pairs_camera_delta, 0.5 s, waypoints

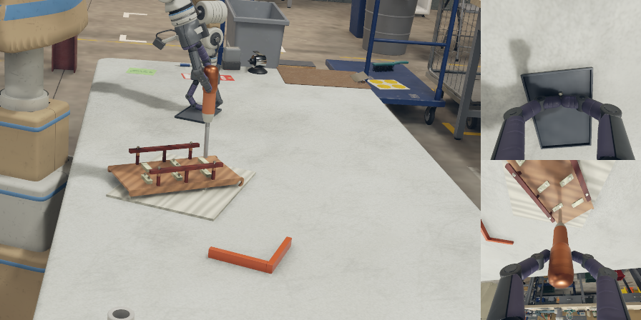R -71 -176 1799, 35 89 30, 14 -36 92, 29, tips 0 -23 145, 0 22 145. L -115 -146 2405, -9 93 36, 92 22 -33, 0, tips 0 8 127, 0 -7 128. Base. Camera 739, 9 -93 -36

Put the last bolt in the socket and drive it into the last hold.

R: position x=+0 y=-1 z=+0 rotation rx=+0.2 ry=+0.1 rz=+0.3 grip=-15 thumb thumb_x=+0 thumb_y=+23 thumb_z=-9 index index_x=+0 index_y=-32 index_z=-15 | L: position x=+0 y=-12 z=-5 rotation rx=+0.0 ry=-0.8 rz=-0.4 thumb thumb_x=+0 thumb_y=-8 thumb_z=-3 index index_x=+0 index_y=+11 index_z=-6 | base forward=+0 left=+1 turn_left=+0.0
